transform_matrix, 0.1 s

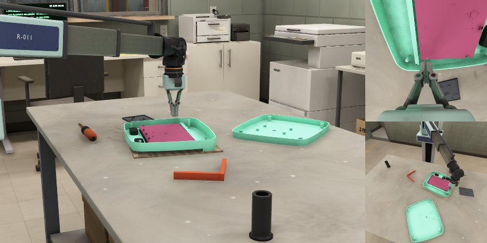R 772 439 70, 0 0 -100, -98 21 0, 0. Base. Camera 56 -1239 473, 40 89 -23, 91 -41 -1
matrix: -0.209 -0.978 -0.003 0.772 -0.978 0.209 -0.004 0.439 0.005 0.002 -1.000 0.070; gripper: 0.000
base: 0.000 0.000 0.000

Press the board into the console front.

matrix: -0.210 -0.978 0.001 0.781 -0.978 0.210 -0.001 0.447 0.001 -0.001 -1.000 0.062
